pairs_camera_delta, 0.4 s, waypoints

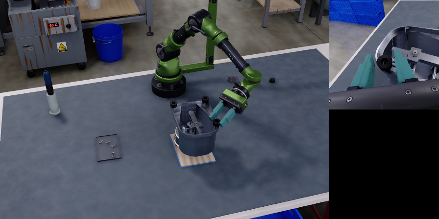R 195 39 1556, -65 72 -25, -70 -44 56, 39. Camera 1209, -2 -78 -62

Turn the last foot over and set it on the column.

position x=+1 y=-16 z=-9 rotation rx=+0.1 ry=+0.3 rz=-0.4
